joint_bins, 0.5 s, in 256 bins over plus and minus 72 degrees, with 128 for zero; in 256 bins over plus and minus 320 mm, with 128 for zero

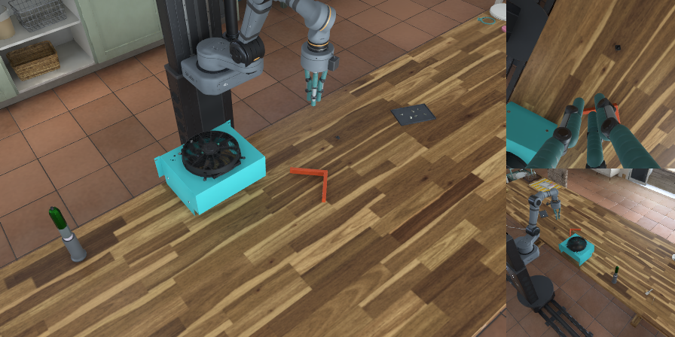R joints -21 15 13 90 -28 92 -6, 539 88 236, 0 -1 -100, 26 97 -1, 20. Torso joints 662. Base. Camera 1433 -791 1205, -57 39 -72, 60 80 -4

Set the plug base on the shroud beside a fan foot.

115 126 148 129 138 102 153 40 128 128 128 128
